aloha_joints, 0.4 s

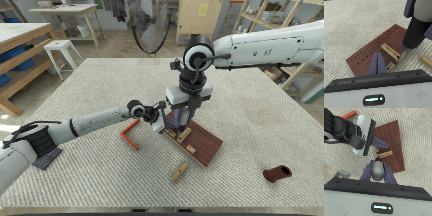R joints 109 27 -106 107 -75 79 57, 406 -79 189, -1 0 -100, 34 -94 -1, 34. L joints 56 25 -79 90 -100 41 -28, 479 -88 49, 13 -73 -67, -98 -18 0, 2. Torso joints 349. Base. Head 0 48. Camera 148 0 556, 67 0 -74, 0 -100 0
[0.974, 0.443, -1.372, 1.563, -1.753, 0.710, -0.484, 0.01, 1.903, 0.465, -1.845, 1.871, -1.312, 1.370, 0.988, 0.27, 0.349, 0.000, 0.000, 0.000, 0.000, 0.837]

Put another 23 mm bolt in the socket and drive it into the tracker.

[1.005, 0.464, -1.360, 1.615, -1.759, 0.744, -0.435, 0.00, 1.914, 0.463, -1.834, 1.871, -1.302, 1.388, 0.965, 0.00, 0.349, 0.000, 0.000, 0.000, 0.000, 0.838]
